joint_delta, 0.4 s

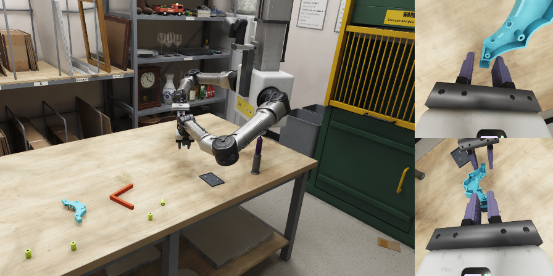R joints 69 67 -86 130 -77 31 -35, 396 -147 197, 13 83 -54, 99 -16 -1, 15. L joints 66 29 -82 112 77 -70 -19, 419 1 114, -8 -42 -91, -99 16 1, 36. Torso joints 299. Base. Camera 863 1519 834, -32 -86 -39, -94 32 7

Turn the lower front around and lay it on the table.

R499508506500516505486485 L507508506509510493501500 B500500500
